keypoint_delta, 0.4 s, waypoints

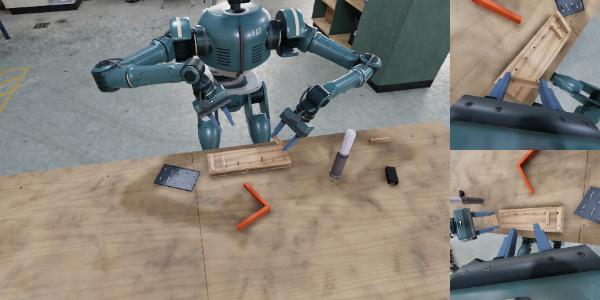R -11 609 734, 44 89 -13, -88 39 -29, 35. L 187 716 765, -50 86 -9, -58 -26 78, 58. Base. Camera 819, -1 70 71, 100 2 0

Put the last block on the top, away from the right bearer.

R540547514543450472556477490 L460488479478476497423448487 B500500500
